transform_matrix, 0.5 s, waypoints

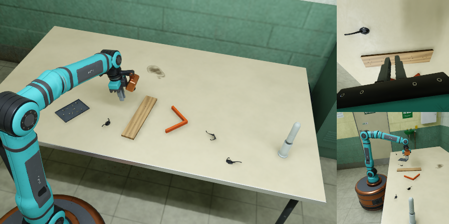R 655 78 121, 8 -19 -98, 91 42 0, 12. Base. Camera -185 -754 1199, 59 39 -71, 59 -80 5
matrix: -0.409 0.909 0.083 0.655 0.889 0.418 -0.188 0.078 -0.206 -0.003 -0.979 0.121; gripper: 0.012
base: 0.000 0.000 0.000

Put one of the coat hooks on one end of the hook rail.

matrix: -0.280 0.957 0.080 0.684 0.931 0.291 -0.220 0.027 -0.234 0.013 -0.972 0.089
